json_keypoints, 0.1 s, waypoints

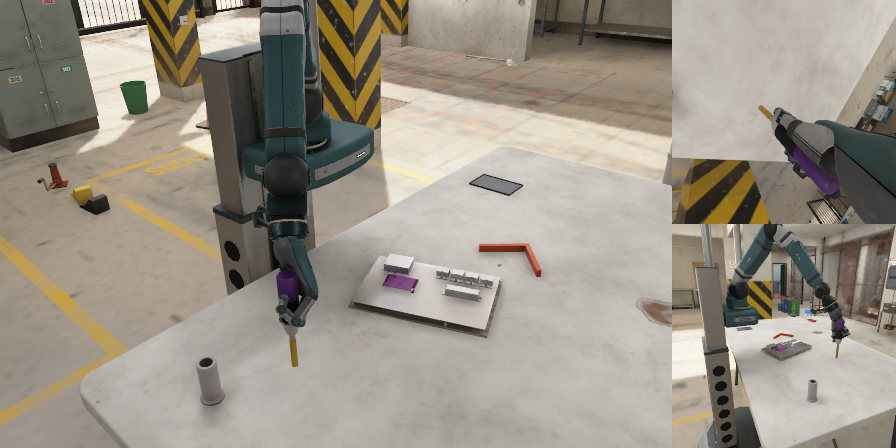R 418 -474 258, -1 -86 -51, 66 38 -65, 0, tips 72 92 78, 22 53 86, 5 44 73. Base. Camera 968 -932 815, -58 66 -48, 77 64 -4
{"arm": {"points": [418.7, -371.4, 319.9, 411.1, -478.2, 264.8, 424.4, -470.6, 251.9], "thumb": [72.0, 92.0, 78.5], "index": [22.1, 53.1, 86.0], "middle": [4.5, 43.6, 72.7]}, "base": [0.0, 0.0, 0.000]}

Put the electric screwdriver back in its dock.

{"arm": {"points": [408.9, -387.2, 323.4, 397.8, -493.7, 268.3, 411.3, -486.6, 255.4], "thumb": [64.3, 95.8, 79.5], "index": [22.3, 51.4, 81.4], "middle": [5.1, 45.6, 68.0]}, "base": [0.1, 0.0, 0.000]}
